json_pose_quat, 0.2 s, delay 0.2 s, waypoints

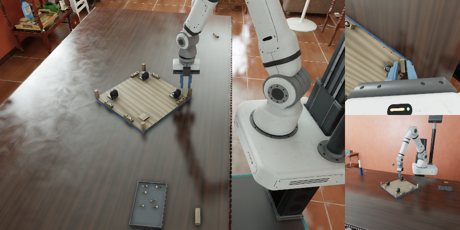R 330 -312 55, 0 0 -100, -99 10 0, 22. Base. Camera 486 645 776, -7 -73 -68, -99 10 0
{"arm": {"position": [0.330, -0.312, 0.055], "rotation": [0.001, 0.671, -0.742, 0.003], "gripper": 0.022}, "base": [0.000, 0.000, 0.000]}

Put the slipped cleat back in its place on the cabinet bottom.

{"arm": {"position": [0.330, -0.311, 0.031], "rotation": [0.002, 0.669, -0.744, 0.001]}, "base": [0.000, 0.000, 0.001]}
